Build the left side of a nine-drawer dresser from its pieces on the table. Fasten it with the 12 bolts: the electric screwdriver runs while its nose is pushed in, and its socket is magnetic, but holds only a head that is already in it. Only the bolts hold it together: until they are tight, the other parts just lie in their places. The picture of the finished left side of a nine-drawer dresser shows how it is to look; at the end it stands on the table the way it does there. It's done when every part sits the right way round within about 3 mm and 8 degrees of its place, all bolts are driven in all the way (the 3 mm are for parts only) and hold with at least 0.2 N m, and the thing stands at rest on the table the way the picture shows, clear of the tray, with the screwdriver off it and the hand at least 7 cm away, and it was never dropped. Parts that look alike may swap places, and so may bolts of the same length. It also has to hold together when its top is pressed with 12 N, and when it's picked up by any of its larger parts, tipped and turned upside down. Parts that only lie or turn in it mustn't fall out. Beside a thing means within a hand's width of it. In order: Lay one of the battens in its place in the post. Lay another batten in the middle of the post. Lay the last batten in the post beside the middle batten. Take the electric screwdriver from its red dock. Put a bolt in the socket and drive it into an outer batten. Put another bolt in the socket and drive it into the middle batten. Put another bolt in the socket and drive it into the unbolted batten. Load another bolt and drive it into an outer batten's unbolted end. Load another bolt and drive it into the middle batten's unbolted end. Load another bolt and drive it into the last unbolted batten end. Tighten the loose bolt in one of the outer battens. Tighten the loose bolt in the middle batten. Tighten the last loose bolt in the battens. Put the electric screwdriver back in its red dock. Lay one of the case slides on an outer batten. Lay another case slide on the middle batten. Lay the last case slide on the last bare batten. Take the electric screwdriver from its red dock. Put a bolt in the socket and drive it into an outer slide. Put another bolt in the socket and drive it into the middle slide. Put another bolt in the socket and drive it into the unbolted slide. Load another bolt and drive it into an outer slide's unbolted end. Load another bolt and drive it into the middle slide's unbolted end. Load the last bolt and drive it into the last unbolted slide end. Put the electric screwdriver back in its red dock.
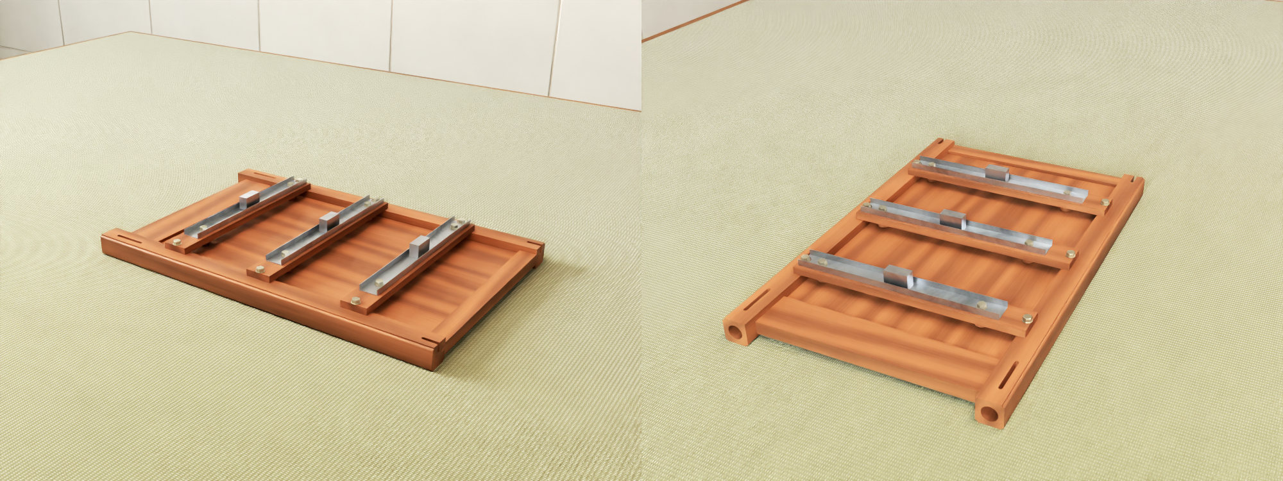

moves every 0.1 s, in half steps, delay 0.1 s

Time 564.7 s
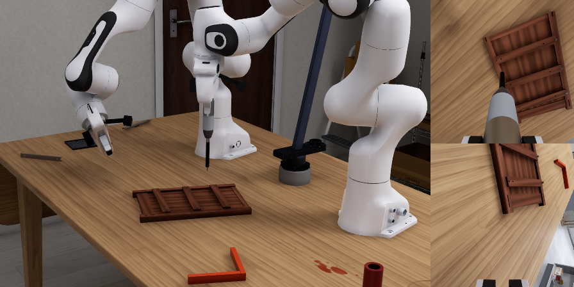C518 R424671750543566438506430429011e474542796 L502634728501600500485500401032e585535657

R477500589502462542500 L514524508
R476500589503462540500 L507514504500502500500
R480500588503460540500 L500506500
R482498587503458539500
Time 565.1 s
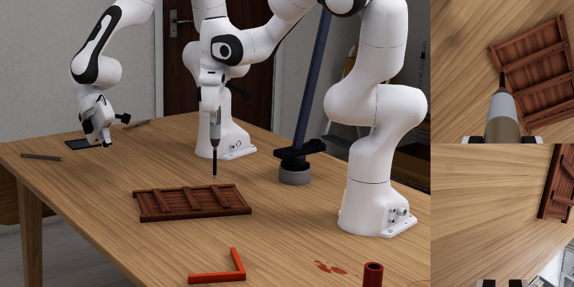C518 R419671769535579449547438437011e477538804 L505639729502600500481500402032e584535659

R484502589506456537500
R481504590506456535500
R477506589507454533500
R476506589509454532500
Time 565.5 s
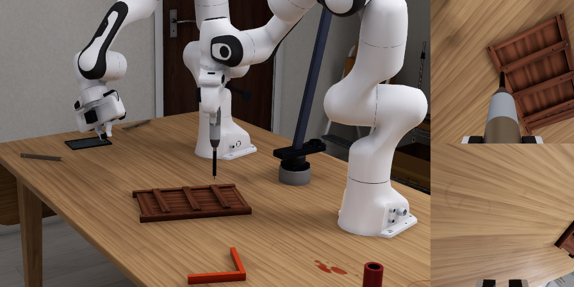C518 R416672788527588461579457457011e479536811 L505639729502600500481500402032e584535659

R476510589510454530500
R476514587510452528500
R476520589513452527500
R475524591513452525500
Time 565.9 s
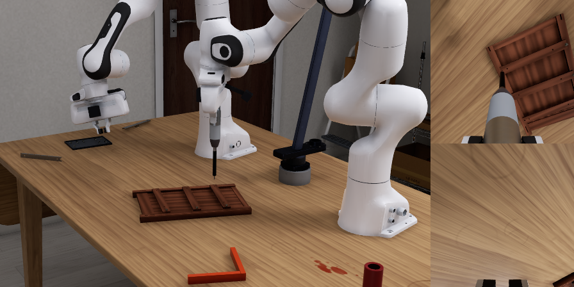C518 R411674807518595475597479487011e477536813 L505639729502600500481500402032e584535659

R475526591514450523500
R476528589516450522500e466518481
R477530583517452520500
R481532578516456517500
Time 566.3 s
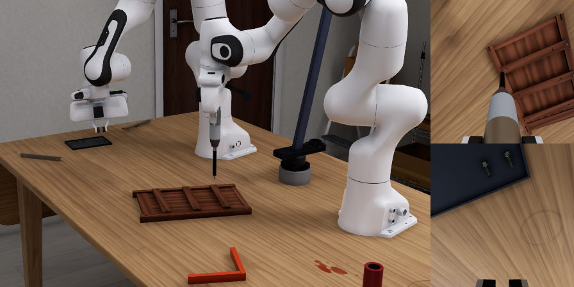C518 R406679826508599490597495523011e470540810 L505639729502600500481500402032e584535659

R482532566513466512500
R486530552510474509500
R492524533507484506500
R497516518505492504500
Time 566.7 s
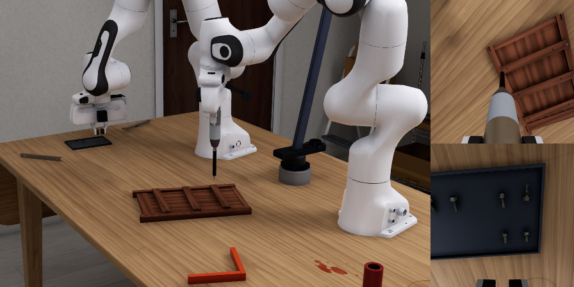C518 R402686839501600498589500546011e462544810 L505639729502600500481500402032e584535659

R496508505
hold
R499500502
hold
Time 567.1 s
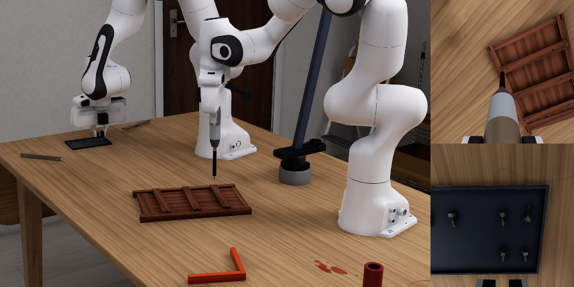C518 R402687841500600500588500548011e461545810 L505639729502600500481500402032e584535659

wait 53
R500502500 L499500502
R501506498 L499502502
R502512499 L499504502
R502520499 L498506501
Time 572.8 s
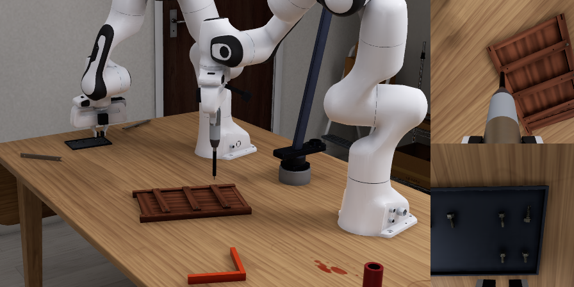C518 R402688840500600500588500548011e460546810 L505640730502600500481500402032e584535660

R502524499 L498510501
R502522499 L498510501
R501514498 L499510502
R500510500 L500508500
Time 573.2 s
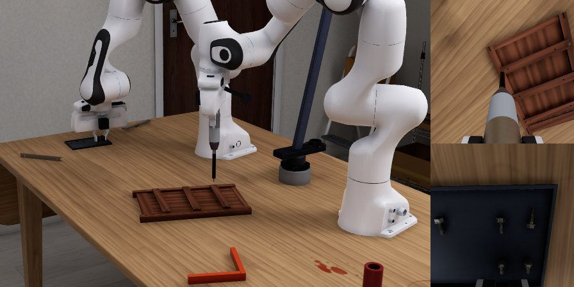C518 R403693840500600500588500548011e456549810 L504642730502600500481500402032e583535663

R499506498 L500504500
R500506500 L499502502
hold
hold
